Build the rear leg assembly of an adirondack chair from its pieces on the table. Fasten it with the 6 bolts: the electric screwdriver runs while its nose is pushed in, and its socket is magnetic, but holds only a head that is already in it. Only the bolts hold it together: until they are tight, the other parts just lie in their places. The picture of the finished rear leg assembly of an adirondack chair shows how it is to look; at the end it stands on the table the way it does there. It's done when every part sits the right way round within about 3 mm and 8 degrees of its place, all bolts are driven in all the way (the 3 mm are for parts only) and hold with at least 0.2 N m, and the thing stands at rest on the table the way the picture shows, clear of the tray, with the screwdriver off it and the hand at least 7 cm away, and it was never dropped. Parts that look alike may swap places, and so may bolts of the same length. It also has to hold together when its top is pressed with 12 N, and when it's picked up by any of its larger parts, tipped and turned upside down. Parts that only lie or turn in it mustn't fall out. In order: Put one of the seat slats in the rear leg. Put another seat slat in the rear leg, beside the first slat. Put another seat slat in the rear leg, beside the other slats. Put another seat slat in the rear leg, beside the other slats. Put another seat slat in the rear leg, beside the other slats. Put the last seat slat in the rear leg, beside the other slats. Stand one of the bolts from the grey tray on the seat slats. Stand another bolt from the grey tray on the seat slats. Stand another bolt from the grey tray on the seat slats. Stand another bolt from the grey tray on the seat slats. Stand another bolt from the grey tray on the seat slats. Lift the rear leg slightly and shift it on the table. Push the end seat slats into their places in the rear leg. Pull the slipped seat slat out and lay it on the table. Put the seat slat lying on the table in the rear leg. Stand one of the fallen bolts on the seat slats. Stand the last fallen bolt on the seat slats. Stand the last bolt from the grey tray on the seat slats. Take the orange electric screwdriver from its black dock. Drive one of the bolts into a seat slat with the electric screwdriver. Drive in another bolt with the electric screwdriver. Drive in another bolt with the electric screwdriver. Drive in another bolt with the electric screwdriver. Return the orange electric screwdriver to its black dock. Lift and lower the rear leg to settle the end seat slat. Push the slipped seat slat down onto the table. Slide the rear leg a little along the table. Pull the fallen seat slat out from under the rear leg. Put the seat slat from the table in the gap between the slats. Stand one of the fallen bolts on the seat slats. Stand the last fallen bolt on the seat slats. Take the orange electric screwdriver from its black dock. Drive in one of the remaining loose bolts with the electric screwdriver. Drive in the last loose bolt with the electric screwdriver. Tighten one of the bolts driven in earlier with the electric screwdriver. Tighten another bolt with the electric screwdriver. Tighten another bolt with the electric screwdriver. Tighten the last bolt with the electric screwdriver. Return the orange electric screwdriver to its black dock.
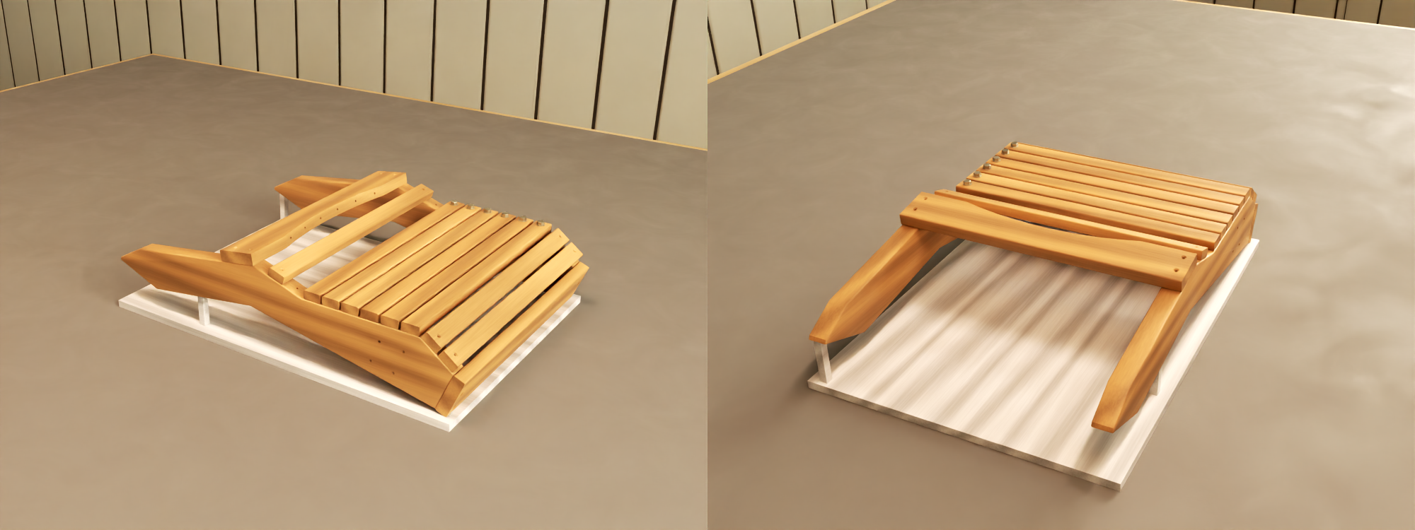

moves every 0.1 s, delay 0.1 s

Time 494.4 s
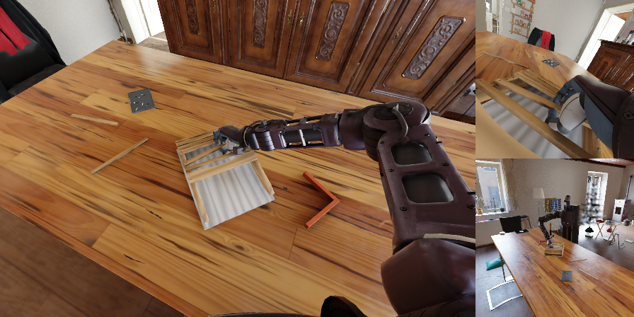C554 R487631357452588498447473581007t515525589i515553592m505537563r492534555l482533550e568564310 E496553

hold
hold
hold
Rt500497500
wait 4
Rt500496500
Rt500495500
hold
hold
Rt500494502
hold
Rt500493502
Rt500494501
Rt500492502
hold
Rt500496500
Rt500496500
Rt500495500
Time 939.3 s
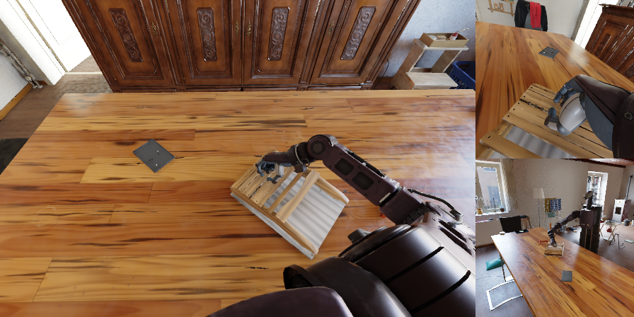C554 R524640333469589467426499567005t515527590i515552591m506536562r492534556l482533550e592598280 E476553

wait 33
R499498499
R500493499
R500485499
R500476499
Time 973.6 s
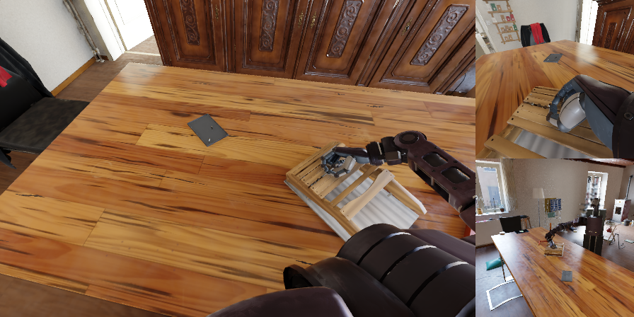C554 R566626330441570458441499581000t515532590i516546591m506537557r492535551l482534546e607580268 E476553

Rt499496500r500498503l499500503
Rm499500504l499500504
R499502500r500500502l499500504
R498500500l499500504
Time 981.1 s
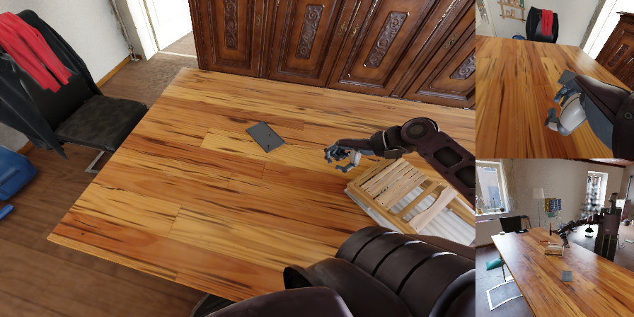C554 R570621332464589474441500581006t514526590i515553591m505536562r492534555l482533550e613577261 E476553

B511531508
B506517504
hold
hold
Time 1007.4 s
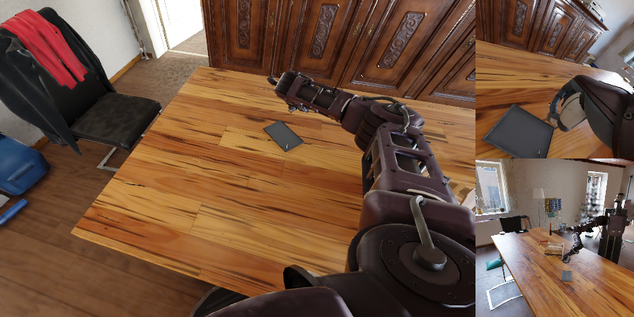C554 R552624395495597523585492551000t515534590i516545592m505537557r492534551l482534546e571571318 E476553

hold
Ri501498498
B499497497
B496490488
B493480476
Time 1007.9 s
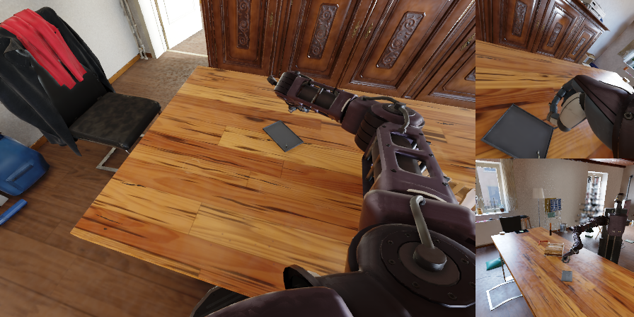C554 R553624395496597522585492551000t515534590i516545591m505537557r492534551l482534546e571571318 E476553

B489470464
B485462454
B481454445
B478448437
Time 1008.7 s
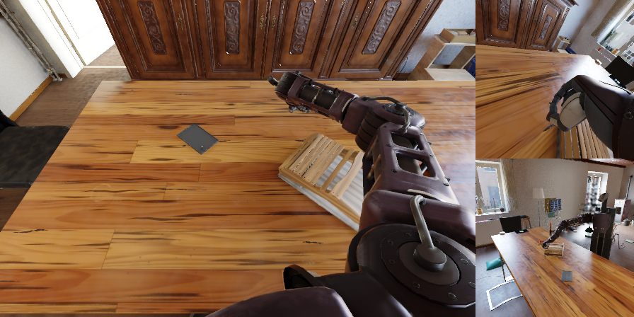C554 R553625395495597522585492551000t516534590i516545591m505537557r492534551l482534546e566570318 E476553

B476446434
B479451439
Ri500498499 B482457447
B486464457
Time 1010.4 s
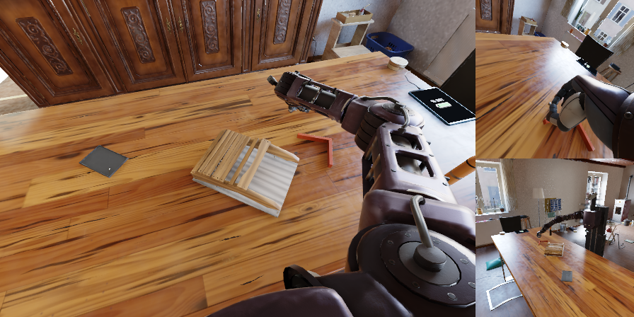C554 R552624395496597522585492551000t516534590i516545591m505537557r492534551l482534546e571571317 E476553

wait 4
R499498499e502505500
hold
Re504509500
hold
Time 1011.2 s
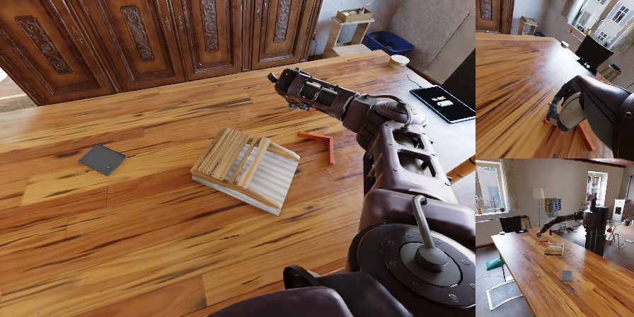C554 R552622395496597523585492551000t516534590i516545591m505537557r492534551l482534546e572569317 E476553

hold
Re504498503
hold
R500499499e505499503
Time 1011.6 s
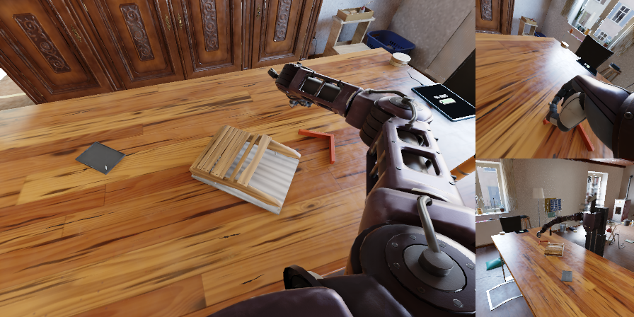C554 R552618395496597523585492552000t516534590i516545591m505537557r492534551l482534546e572566318 E476553

hold
hold
Re503501502
hold
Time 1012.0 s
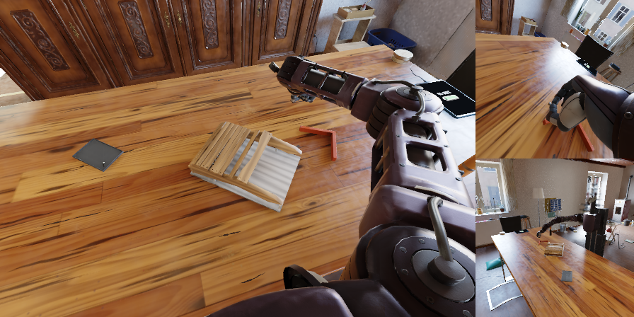C554 R552614395495597523585492551000t516534590i516545591m505537557r492534551l482534546e573563318 E476553

Rt500503498
Re502504500
hold
hold
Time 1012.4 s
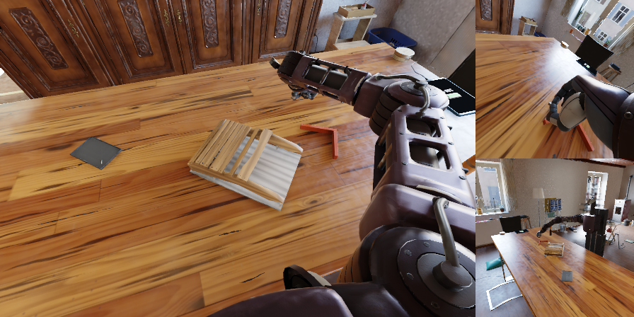C554 R552610395495597523585492551000t516534590i516545591m505537557r492534551l482534546e574559318 E476553

Re499504498
Re498507497
Re497509497
Re496510496
R499500499e495512495
Re495513494
Re494514494
Re494515493
Re493516493
R499501499e493517493
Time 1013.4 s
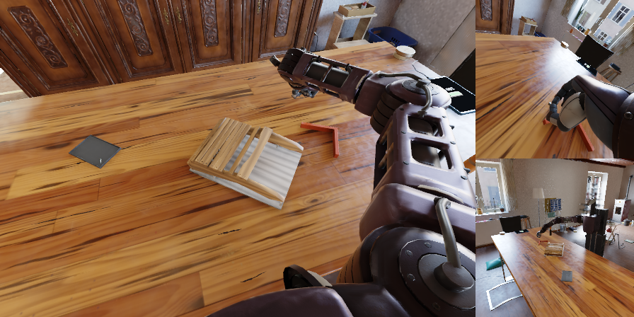C554 R552609395495597522585492551000t516534590i516545591m505537557r492534551l482534546e574559318 E476553

Re493517493
R500500498e493515493
Re493513493
Re493513493
Re493513493
Re493513493
Re500491501
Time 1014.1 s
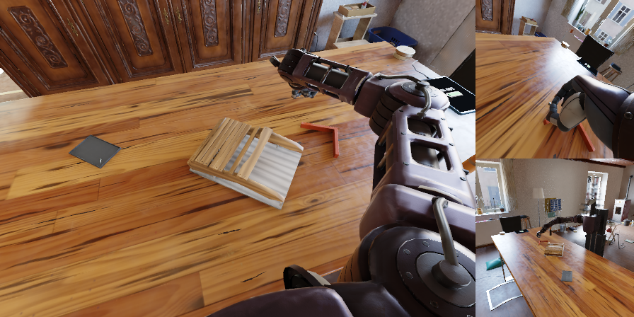C554 R552610396495597523585492552000t516534590i516545591m505537557r492534551l482534546e574560318 E476553

hold
R500498499
R499497499
R498490499e500492501
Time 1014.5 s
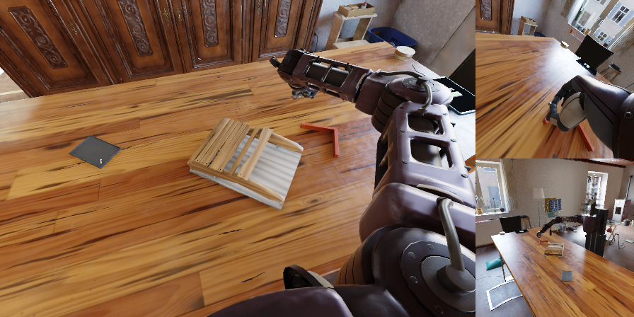C554 R553610395496597523585492551000t516534590i516545591m505537557r492534551l482534546e574558319 E476553

R498480499e501482501
R499472499e501474500
R500466498e502469499
R500463498
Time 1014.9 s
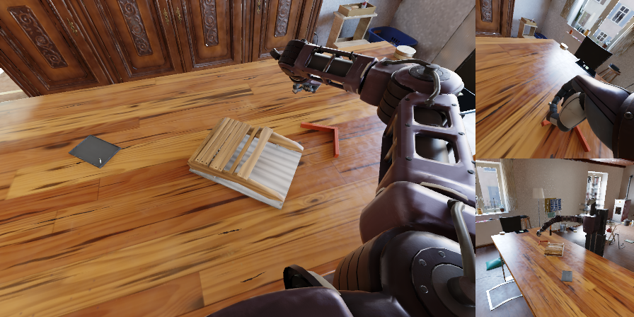C554 R552604395496597523585492551000t516534590i516545591m505537557r492534551l482534546e574553319 E476553

R500463498
R500462499
R500461500
R499464500e493473495
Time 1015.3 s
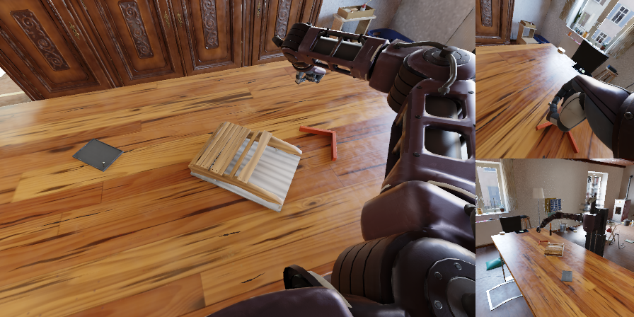C554 R552594395495597523585492551000t516534590i516545591m505537557r492534551l482534546e574545318 E476553

R499469499e493477495
R500477498
R500486498
R500494499
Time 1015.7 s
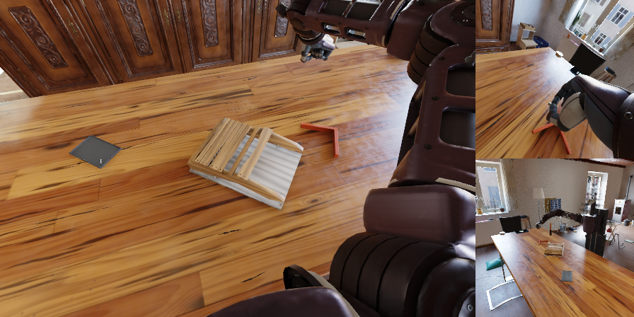C554 R552577395495597523585492551000t516534590i516545591m505537557r492534551l482534546e572531317 E476553

hold
hold
hold
hold
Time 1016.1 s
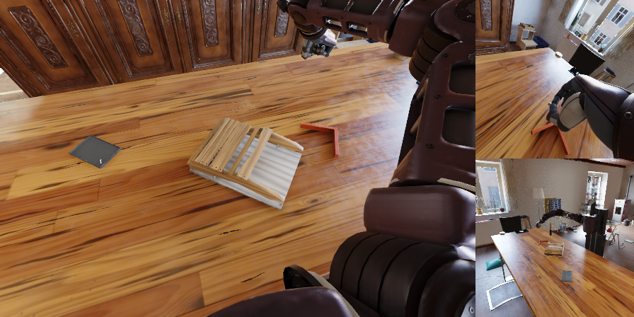C554 R552576395496597522585492551000t516534590i516545591m505537557r492534551l482534546e572531317 E476553

R499500498
R499503498
R500509499
R500517499e499516499
R500524499i500498500e499525499
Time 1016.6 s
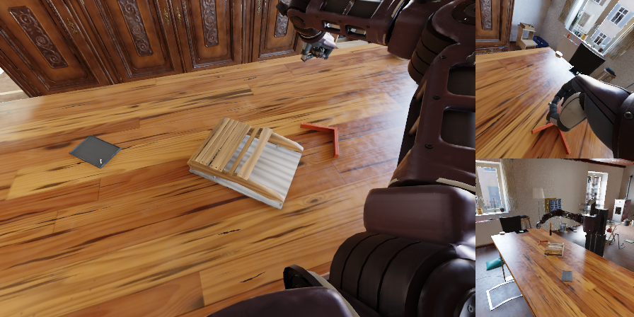C554 R553579395496597522585492551000t516534590i516545591m505537557r492534551l482534546e572532317 E476553

R499530499e498533498
R499532499e498535498
R499534499i500498499e498538498
R500536498e498539497
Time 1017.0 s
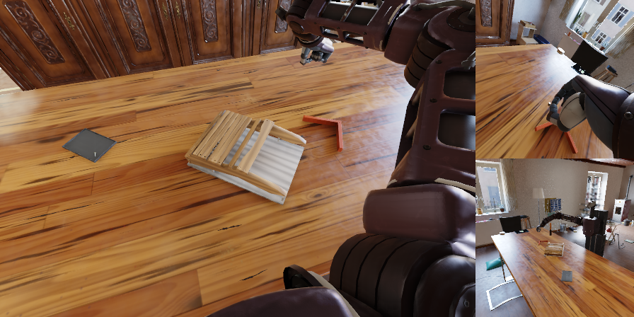C554 R552581395496597522585492551000t515534590i516545592m505537557r492534551l482534546e573533317 E476553

R500535498e497539496
R500532499e496536496
R499527499e495532496
R499521499e495526495
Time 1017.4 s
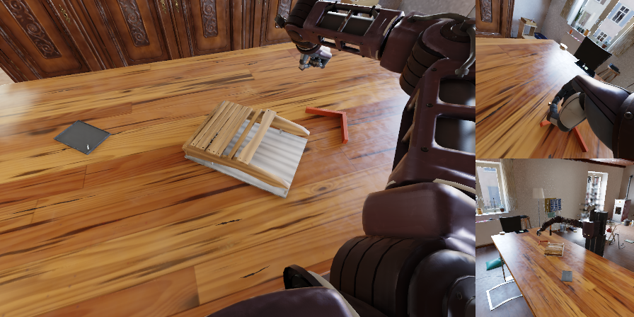C554 R552585395496597522585492551000t515534590i516545592m505537557r492534551l482534546e573536318 E476553

R499514498e495519495
R500506498e495511495
hold
hold
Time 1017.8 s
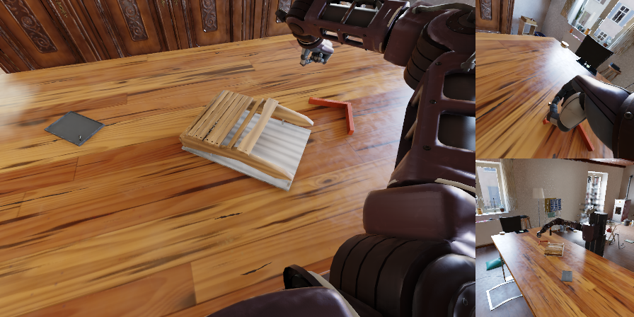C554 R553580395496597522585492551000t515534590i516545592m505537557r492534551l482534546e573534317 E476553

R499499499
hold
hold
hold
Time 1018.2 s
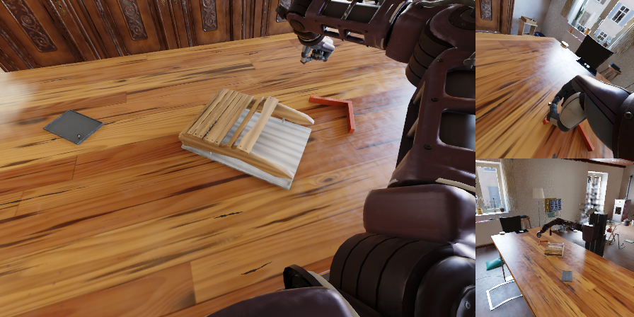C554 R552580395496597522585492551000t515534590i516545592m505537557r492534551l482534546e573533317 E476553

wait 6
Rt501502499
hold
hold
hold
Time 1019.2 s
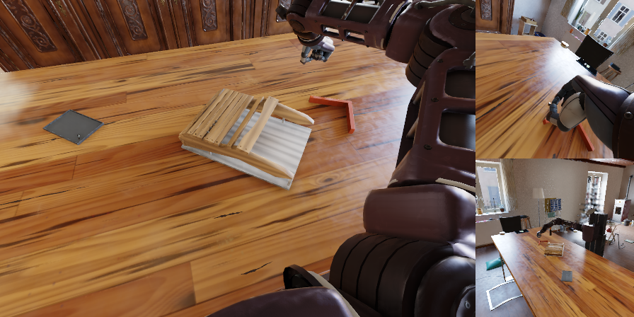C554 R552580395496597522585492551000t516534590i516545592m505537557r492534551l482534546e573533317 E476553

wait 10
Rt500502499
hold
hold
hold
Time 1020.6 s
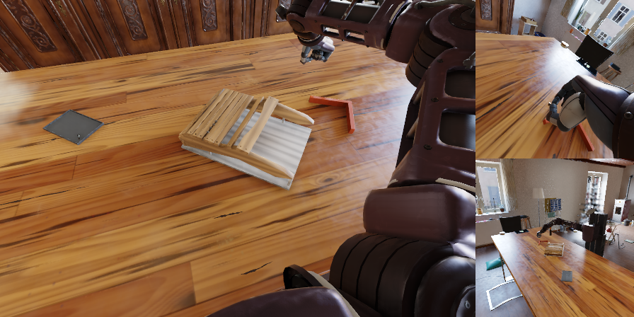C554 R552580395496597522585492551000t516534590i516545592m505537557r492534551l482534546e573533317 E476553

hold
hold
Ri501498498
hold
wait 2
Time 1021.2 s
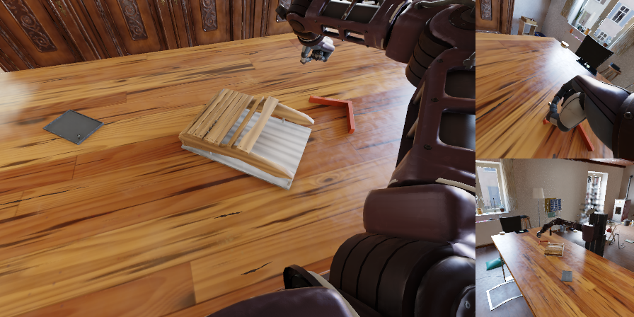C554 R552580395496597522585492551000t516534590i516545591m505537557r492534551l482534546e573533317 E476553

hold
hold
Ri500498499
hold
hold
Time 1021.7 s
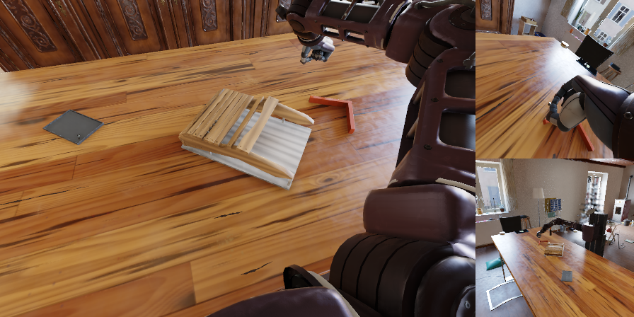C554 R552580395496597522585492551000t516534590i516545591m505537557r492534551l482534546e573533317 E476553

hold
R498499498500498500500
R495500495501495501500
R492500493502491502500
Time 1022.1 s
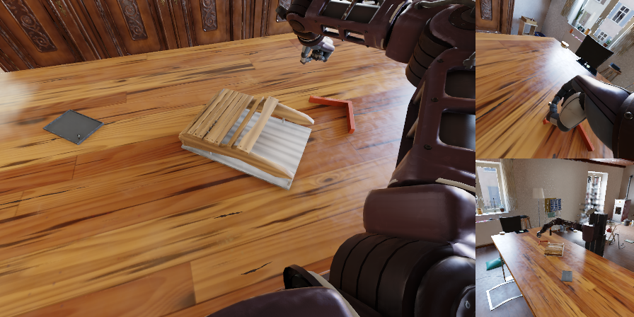C554 R552580395495597522585492552000t516534590i516545591m505537557r492534551l482534546e573533317 E476553

R488501490503487503500e516500490
R485501488503484503500
R482502486503482503500
R481501486503481504500
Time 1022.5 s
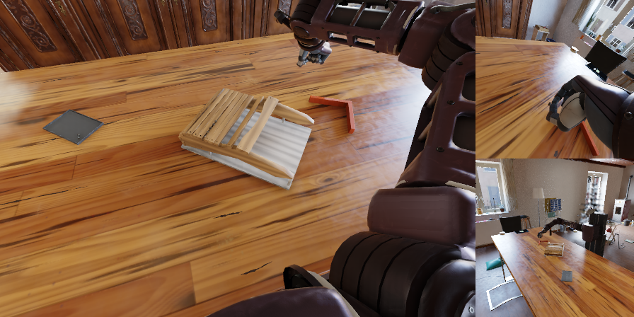C554 R548580392489596524576493564000t516534590i516545591m505537557r492534551l482534546e578533314 E476553

R482501487503481505500
R482501487503481505500
R482502487502481505500
R482502487502481505500
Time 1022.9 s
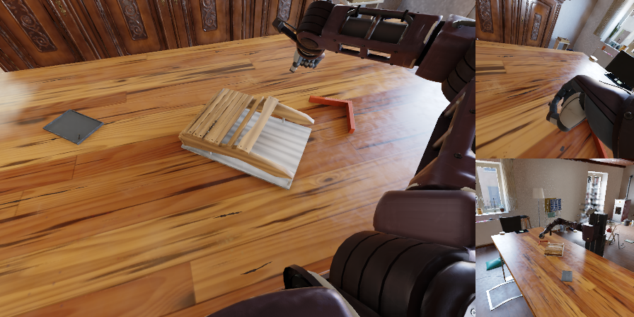C554 R541581387477594524558493581000t516534590i516545591m505537557r492534551l482534546e585536309 E476553

R482501488502481505500
R482502487502481505500
R481502487501481505500t500503499
R482503487501481505500
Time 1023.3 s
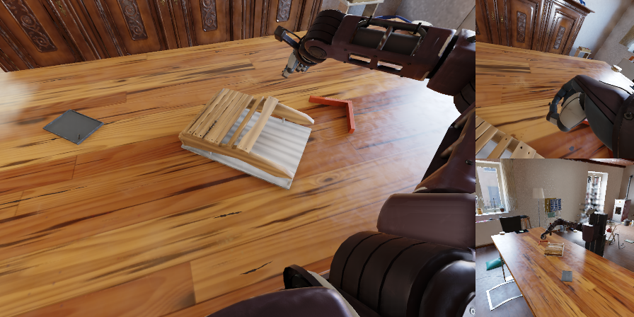C554 R534582382466592519536494593000t516534590i516545591m505537557r492534551l482534546e590540306 E476553

R481503488500480505500e506502495
R482503488500481505500
R481502488499481505500
R481503488499481505500
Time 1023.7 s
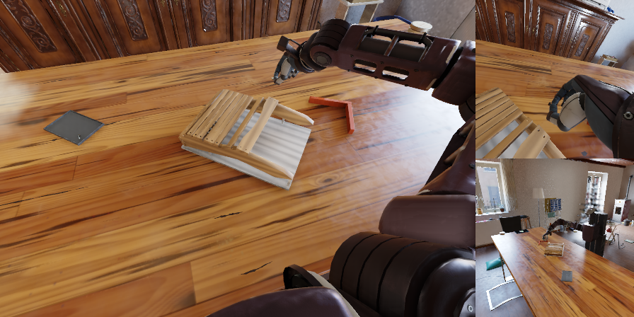C554 R527584377456589509511495599000t515534590i516545591m505537557r492534551l482534546e592542304 E476553

R482502488499481505500
R482501488499481506500
R481501488499481506500
R481502488499481505500
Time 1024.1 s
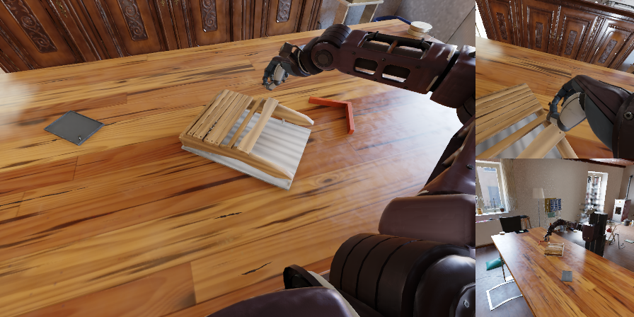C554 R520585372450586496486496599000t515534590i516545591m505537557r492534551l482534546e592543304 E476553

R480503488498481504500
R481502489498481504500
R481502489497481504500
R481502489497481505500
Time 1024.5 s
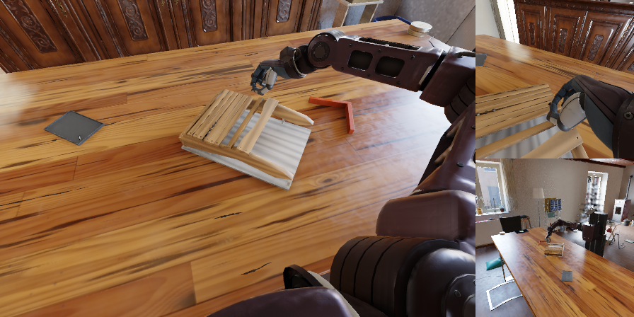C554 R513586368447583481461497592000t515534590i516545591m505537557r492534551l482534546e590544307 E476553

R480502488497481504500
R479502488497480504500
R479502488497480504500
R479503488496481504500e480505515
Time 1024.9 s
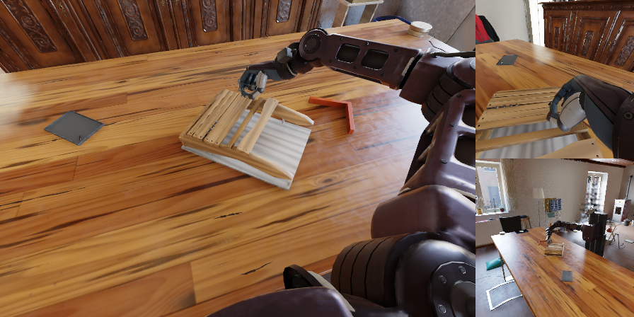C554 R506587363450579464439498579000t515534590i516545591m505537557r492534551l482534546e584547312 E476553

R480502488496481503500
R480501488496481503500
R480502488496481503500
R481503489496482502500
